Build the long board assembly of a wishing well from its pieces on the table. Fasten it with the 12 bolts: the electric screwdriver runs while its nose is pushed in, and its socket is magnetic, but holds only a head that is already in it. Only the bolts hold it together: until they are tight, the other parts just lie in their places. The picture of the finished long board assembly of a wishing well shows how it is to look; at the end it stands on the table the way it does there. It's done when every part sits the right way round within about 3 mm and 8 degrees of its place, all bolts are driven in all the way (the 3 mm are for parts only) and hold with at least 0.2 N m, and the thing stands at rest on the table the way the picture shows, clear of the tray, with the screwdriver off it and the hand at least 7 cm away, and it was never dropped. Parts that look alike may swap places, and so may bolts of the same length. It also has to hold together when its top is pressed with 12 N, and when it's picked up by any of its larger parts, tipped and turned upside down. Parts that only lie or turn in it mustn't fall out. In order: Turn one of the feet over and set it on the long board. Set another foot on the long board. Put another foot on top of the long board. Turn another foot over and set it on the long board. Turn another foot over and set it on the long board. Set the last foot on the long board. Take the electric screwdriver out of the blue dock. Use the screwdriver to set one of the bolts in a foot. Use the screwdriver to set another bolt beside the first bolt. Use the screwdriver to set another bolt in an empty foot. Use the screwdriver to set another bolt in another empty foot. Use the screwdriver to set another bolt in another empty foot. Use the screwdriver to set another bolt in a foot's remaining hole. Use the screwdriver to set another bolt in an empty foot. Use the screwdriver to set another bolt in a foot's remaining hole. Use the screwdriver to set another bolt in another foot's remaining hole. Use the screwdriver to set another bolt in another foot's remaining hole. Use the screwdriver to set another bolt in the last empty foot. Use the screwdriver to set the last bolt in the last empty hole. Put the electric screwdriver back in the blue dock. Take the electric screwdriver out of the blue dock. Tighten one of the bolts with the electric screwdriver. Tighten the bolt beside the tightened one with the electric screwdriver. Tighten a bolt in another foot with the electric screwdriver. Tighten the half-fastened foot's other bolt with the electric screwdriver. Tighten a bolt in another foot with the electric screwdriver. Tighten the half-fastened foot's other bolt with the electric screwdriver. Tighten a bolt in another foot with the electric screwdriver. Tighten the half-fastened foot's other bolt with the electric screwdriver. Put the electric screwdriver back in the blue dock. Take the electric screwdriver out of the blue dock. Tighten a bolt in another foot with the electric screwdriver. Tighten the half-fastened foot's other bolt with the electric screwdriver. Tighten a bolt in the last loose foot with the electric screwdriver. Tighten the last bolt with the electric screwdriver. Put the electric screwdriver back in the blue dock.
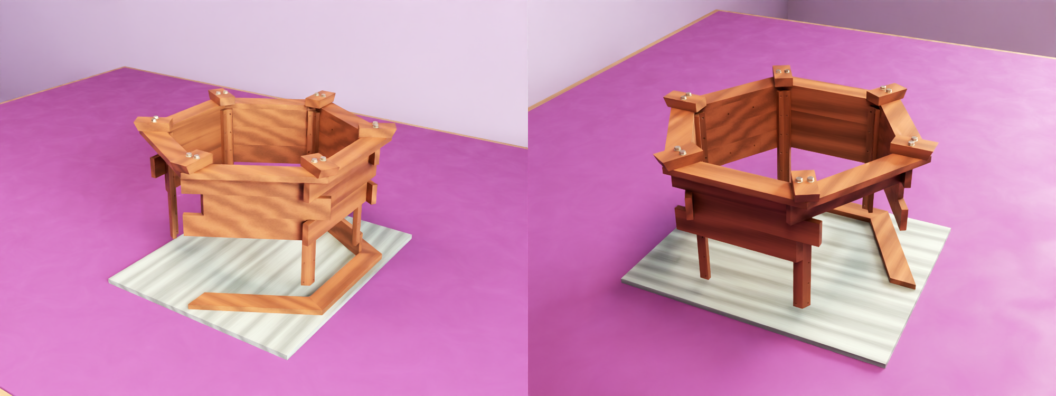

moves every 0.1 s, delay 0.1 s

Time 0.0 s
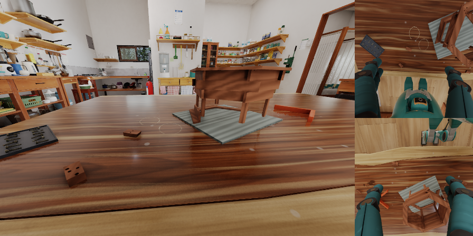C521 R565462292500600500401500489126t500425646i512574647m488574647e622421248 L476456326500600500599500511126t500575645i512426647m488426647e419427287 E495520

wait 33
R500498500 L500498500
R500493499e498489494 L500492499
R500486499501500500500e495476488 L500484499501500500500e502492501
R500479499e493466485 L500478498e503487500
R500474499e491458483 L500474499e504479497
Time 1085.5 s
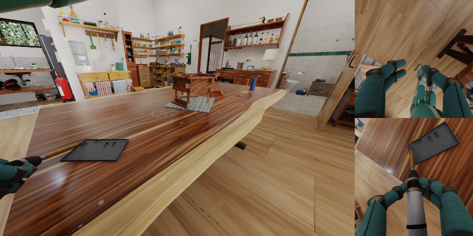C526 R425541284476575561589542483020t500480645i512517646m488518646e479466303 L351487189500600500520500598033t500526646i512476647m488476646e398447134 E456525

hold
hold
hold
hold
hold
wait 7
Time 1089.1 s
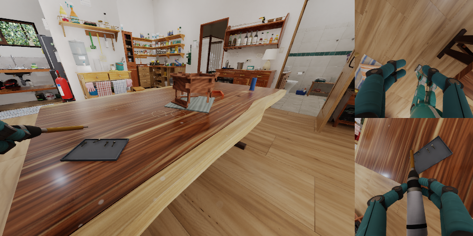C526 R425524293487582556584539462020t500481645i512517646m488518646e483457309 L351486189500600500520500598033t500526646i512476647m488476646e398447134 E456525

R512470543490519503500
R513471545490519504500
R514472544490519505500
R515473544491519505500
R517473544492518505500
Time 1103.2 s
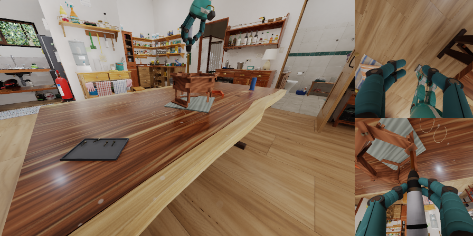C526 R511476409468584543417497444020t500481645i512517646m488518646e580444332 L351486189500600500520500598033t500526646i512476647m488476646e398447134 E456525

hold
hold
hold
R500503500t500523489m500479491
Rt500518493i500487495m500483493
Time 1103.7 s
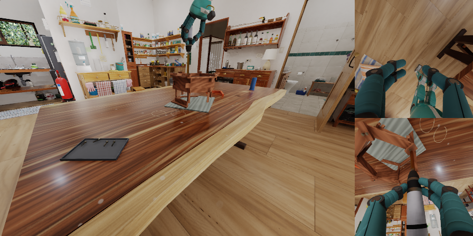C526 R511476409468584543417497444020t500481645i512517646m488518646e580444332 L351486189500600500520500598033t500526646i512476647m488476646e398447134 E456525

R500502501t500514495i500490497m500486495
R501502501498500505500t500511497i500493498m500488496
R501503501495500511500t500509497i500494498m500489496
R503504501495501515500t500508498i500495499m500490497
R502504500496501517500t500507498i500496499m500490497
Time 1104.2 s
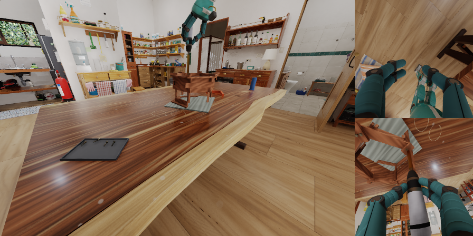C526 R511476409459582539418486444022t500480645i512518647m488520647e582444331 L351486189500600500520500598033t500526646i512476647m488476646e398447134 E456525

R500503499501502514500t500505499m500490497
R499503499505503510500t500504499
R499503498507503507500t500503500m500489496
R499503498508502506500i500496499
R498503498509501500500i500497499
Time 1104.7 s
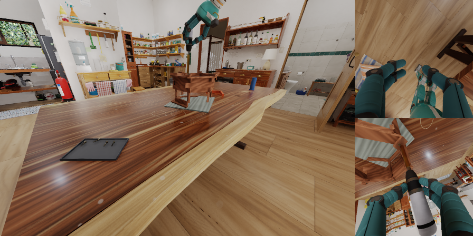C526 R512476409446570547420474446023t500480645i512518647m488522648e591443325 L351486189500600500520500598033t500526646i512476647m488476646e398447134 E456525

R497502498509500493500
R497502499508500489500i500499500m500489496
R497502499508500487500m500490496
R498502500506500491500t500507498
Rm500493497
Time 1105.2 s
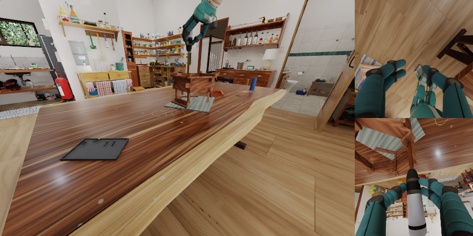C526 R511476408457569558417495444023t500478646i512518646m488519646e592442324 L351486189500600500520500598033t500526646i512476647m488476646e398447134 E456525

Ri500498500
hold
hold
R500502500499500499500t500512496i500495499m500490497
R500501501497500497500t500521491i500488496m500483493
R500501502495500496500t500528487i500482493m500478491
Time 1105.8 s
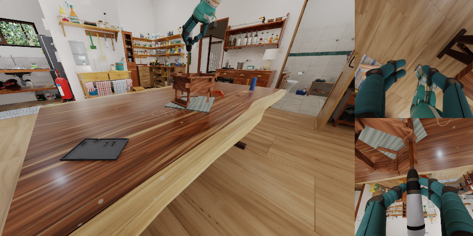C526 R511476408458570558417497444023t500478646i512518646m488519646e592442325 L351486189500600500520500598033t500526646i512476647m488476646e398447134 E456525

R499501502494500496500
R500500501494500496500m500477491
Ri500481493
R500501500
hold
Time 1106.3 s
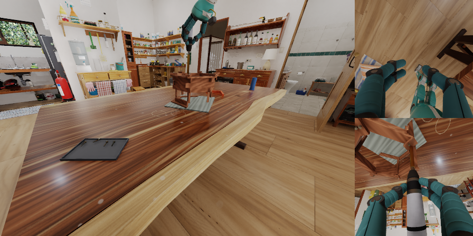C526 R511476409462576552417497444021t500480645i512518646m488518646e587444328 L351486189500600500520500598033t500526646i512476647m488476646e398447134 E456525

hold
hold
R500500501m500478491
R500498501
R500495501
R500491500
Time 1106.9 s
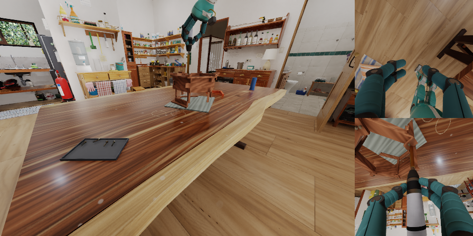C526 R511476409462577552417497444021t500480645i512518646m488518646e587444328 L351486189500600500520500598033t500526646i512476647m488476646e398447134 E456525

R499487500
R499487502e496496502
R498489504
R498492503
R498497501
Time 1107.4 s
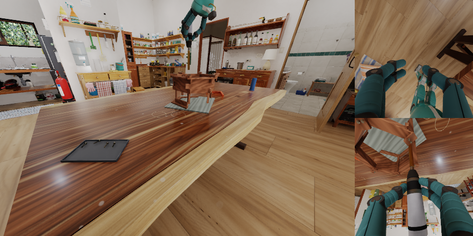C526 R511472410462576552417497444021t500480645i512518646m488518646e586444329 L351487189500600500520500598033t500526646i512476647m488476646e398448134 E456525

hold
hold
hold
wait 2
R500499500
hold
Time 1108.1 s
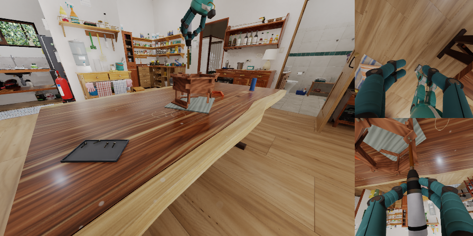C526 R510471410462577552417497444021t500480645i512518646m488518646e585444329 L351487189500600500520500598033t500526646i512476647m488476646e398448134 E456525

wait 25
Rm500478491
hold
hold
hold
Rt500526487
hold
hold
hold
hold
hold
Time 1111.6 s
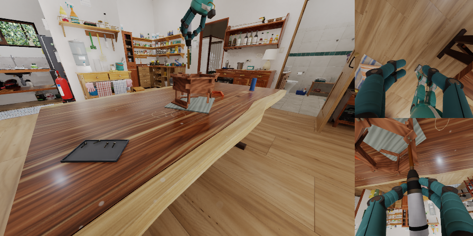C526 R510471410462577552417497444021t500480645i512518647m488519646e585444329 L351487189500600500520500598033t500526646i512476647m488476646e398448134 E456525

hold
hold
hold
hold
hold
hold
hold
hold
hold
hold
hold
hold
hold
hold
Rt500525488
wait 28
Ri500480492
hold
hold
hold
hold
hold
hold
hold
B501499502
B503495510
B506489523
B509482537
B512476549
B515472559
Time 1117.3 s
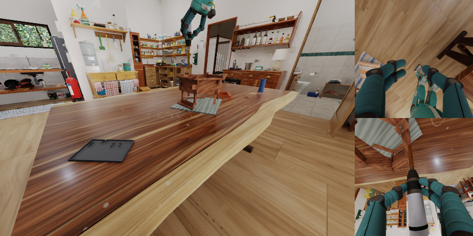C526 R510470410462576552417497444021t500480645i512518647m488519646e585444329 L351487189500600500520500598033t500526646i512476647m488476646e398448134 E456525

B516469565
B517468568
B518468569
B518469567
B516470562
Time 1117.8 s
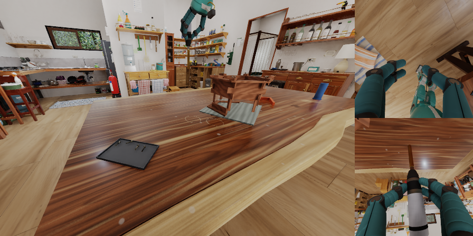C526 R510471410462577552417497444021t500480645i512518647m488519646e584444329 L351487189500600500520500598033t500526646i512476647m488476646e398448134 E456525

B514474555
B511479545
B508485532
B504491518
hold
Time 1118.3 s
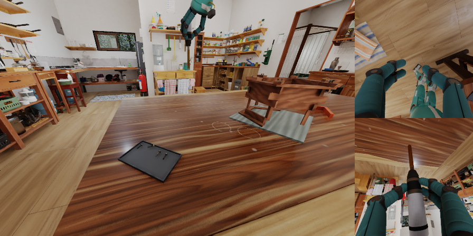C526 R510471410462577552417497444021t500480645i512518647m488519646e584444329 L351487189500600500520500598033t500526646i512476647m488476646e398448133 E456525

hold
hold
hold
hold
hold
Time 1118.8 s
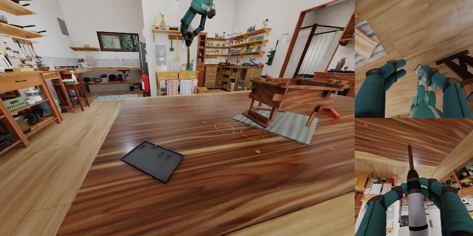C526 R510471410462577552417497444021t500480645i512518647m488519646e585444329 L351487189500600500520500598033t500526646i512476647m488476646e398448134 E456525

hold
hold
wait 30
Ri500480491
hold
hold
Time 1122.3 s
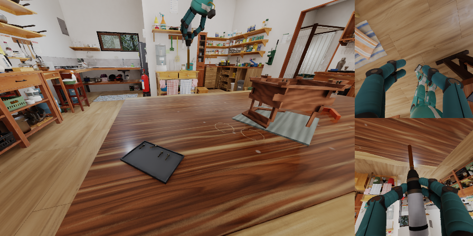C526 R510471410462577552417497444021t500480645i512518646m488519646e585444329 L351487189500600500520500598033t500526646i512476647m488476646e398448134 E456525

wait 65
B501503500
B502508500
B504514500
B506519500
B508524499
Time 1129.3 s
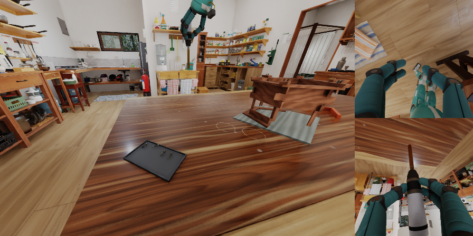C526 R510471410462577552417497444021t500480645i512518646m488519646e584444329 L351487189500600500520500598033t500526646i512476647m488476646e398448133 E456525

B509528499
B510530500
B511533500
Rt500525489 B511535499
B511536499
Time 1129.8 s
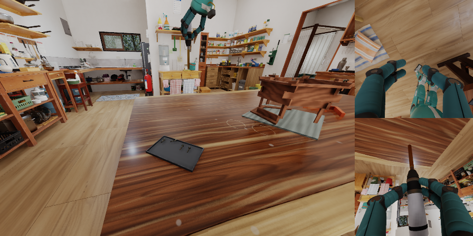C526 R510471410462577552417497444021t500480645i512518646m488519646e584444329 L351487189500600500520500598033t500526646i512476647m488476646e398448134 E456525

B511536500
B511534500
Rt500525488 B511532500
B510530499
B508527499
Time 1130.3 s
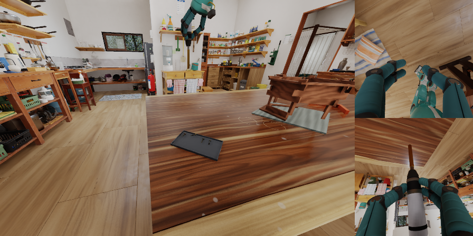C526 R510471410462577552417497444021t500480645i512517646m488519646e585444329 L351487189500600500520500598033t500526646i512476647m488476646e398448134 E456525

B507522500
B505517500
B504512500
B502506500
hold
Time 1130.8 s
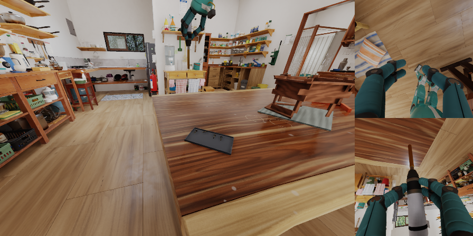C526 R510471410462577552417497444021t500480645i512517646m488519646e585444329 L351487189501600500520500598033t500526646i512476647m488476646e398448134 E456525

hold
hold
hold
hold
hold
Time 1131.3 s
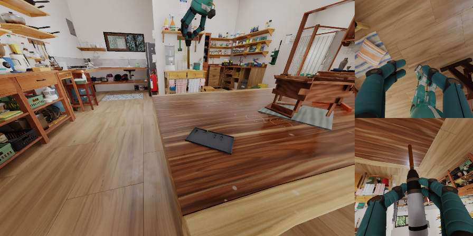C526 R510471410462577552417497444021t500480645i512517646m488519646e585444329 L351487189500600500520500598033t500526646i512476647m488476646e398448134 E456525

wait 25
Rm500478491
hold
hold
hold
hold
hold
hold
hold
hold
hold
hold
hold
R501492498498500499500
R501486497496501497500
R500495496490503494500
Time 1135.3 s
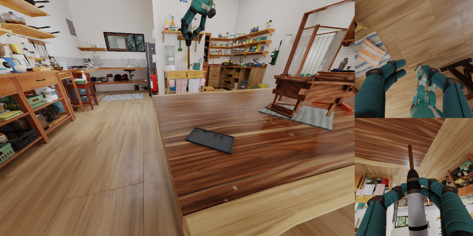C526 R511470410463577551417497444021t500480645i512517646m488519646e584444329 L351487189500600500520500598033t500526646i512476647m488476646e398448134 E456525

R498511495483504490500
R498523494479506488500
R501530493479508488500
R506535491479510489500
R511538490478512490500
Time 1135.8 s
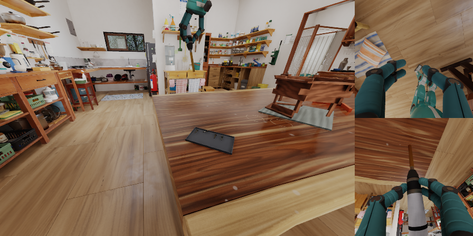C526 R511477406482594528412496453021t500480645i512517646m488519646e568446336 L351487189500600500520500598033t500526646i512476647m488476646e398448134 E456525

R515540489479513492500i500481492
R518541487480514493500
R523541485481515494500
R526537483484516496500
R528536480486517498500
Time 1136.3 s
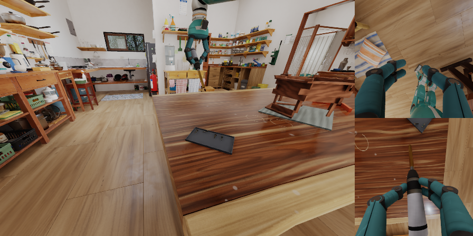C526 R520499399499600491402497478021t500480645i512517646m488519646e557453340 L351487189500600500520500598033t500526646i512476647m488476646e398448134 E456525

R529535479487517499500
R531533478488517500500
R533530477490518501500
R533528475492518501500
R532525475493517501500
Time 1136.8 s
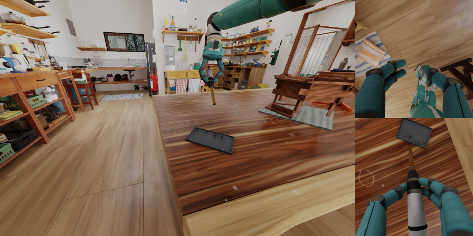C526 R537518387494595469401497511021t500480645i512517646m488519646e572460337 L351487189500600500520500598033t500526646i512476647m488476646e398448134 E456525

R529521476494516502500
R526519478496515502500
R520517483497512501500
R515517488498509501500
R508516493499505500500
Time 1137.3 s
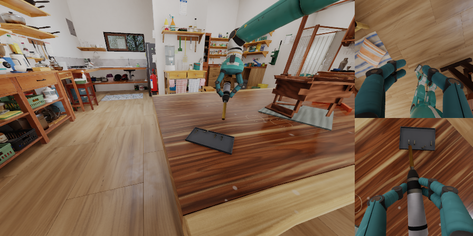C526 R551530375482591464408497540021t500480645i512517646m488519646e589456330 L351487189500600500520500598033t500526646i512476647m488476646e398448134 E456525

R503513496
R500507498
R500502500
hold
R500499500
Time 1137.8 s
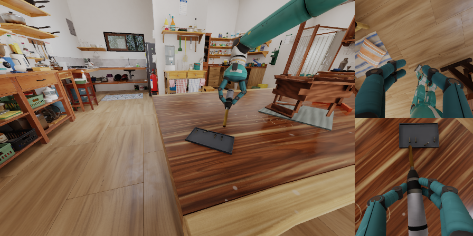C526 R553536373480591464410498544021t500480645i512517646m488519646e590457329 L351487189500600500520500598033t500526646i512476647m488476646e398448134 E456525

hold
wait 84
R500500499
R498500496
R497501492
R496503490
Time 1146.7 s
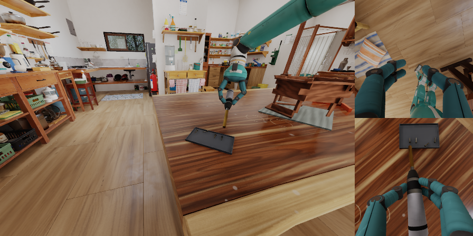C526 R553536372480591464410498544021t500480645i512517646m488519646e591456329 L351487189500600500520500598033t500526646i512476647m488476646e398448134 E456525

R496504490
R496505491
R496505493
R497505494
R498505496
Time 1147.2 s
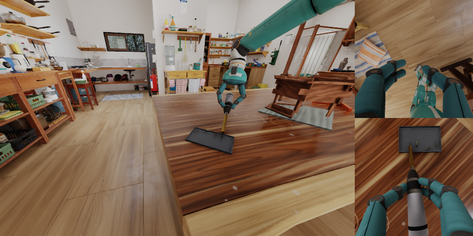C526 R551539367480591464410498544021t500480645i512517646m488519646e592454327 L351487189500600500520500598033t500526646i512476647m488476646e398448134 E456525

R498504496
R498502496
R499501498
R499501499
R499502499
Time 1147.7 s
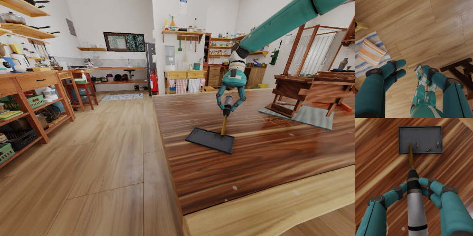C526 R550541365480591464410498544021t500480645i512517646m488519646e593454327 L351487189500600500520500598033t500526646i512476647m488476646e398448134 E456525

R499501498
R499501498
R499499497502500500500
R497490492509500496500
R495482488515500493500
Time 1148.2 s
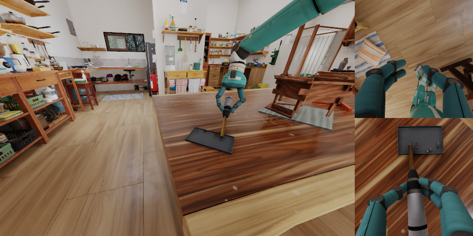C526 R549542364481592466410497544021t500480645i512517646m488519646e593454327 L351487189500600500520500598033t500526646i512476647m488476646e398448134 E456525

R494479485517500493500
R494483486514501494500
R497491490507502497500
R499498494502502500500
R501500495500503500500
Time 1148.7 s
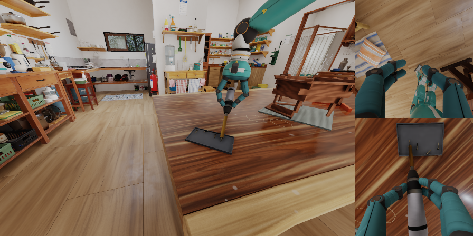C526 R547534358490599488410496544021t500480645i512517646m488519646e598440318 L351487189500600500520500598033t500526646i512476647m488476646e398448134 E456525

R501499494500504500500
R501498492500504500500
R500498490500504500500
R499499489500504500500
R499499490500504500500e504498495
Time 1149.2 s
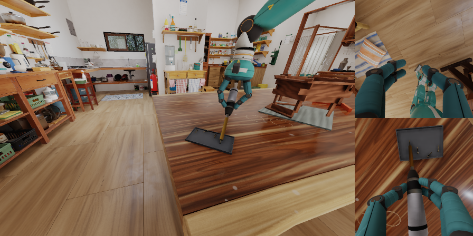C526 R547534354489599489414496551021t500480645i512517646m488519646e599437316 L351487189500600500520500598033t500526646i512476647m488476646e398448134 E456525

R499499490499504500500
R499501493498502501500
R501507501494500504500
R502512507489498506500
R502513509488497507500
